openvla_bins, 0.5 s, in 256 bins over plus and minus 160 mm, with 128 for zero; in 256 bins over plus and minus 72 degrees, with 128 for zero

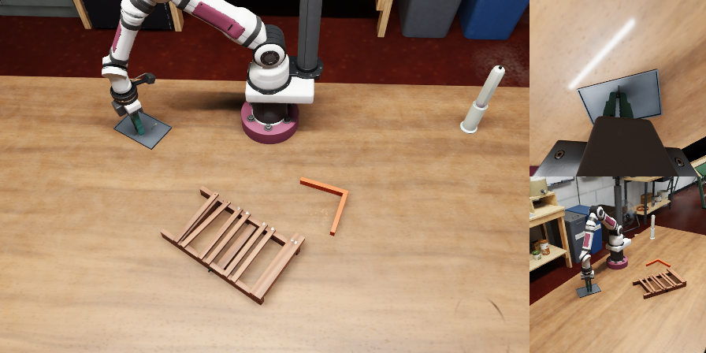R -369 -139 1379, 3 55 84, -61 -65 45, 6. Camera 1084, -3 -55 -84

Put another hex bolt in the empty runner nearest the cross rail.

128 124 119 128 127 127 11
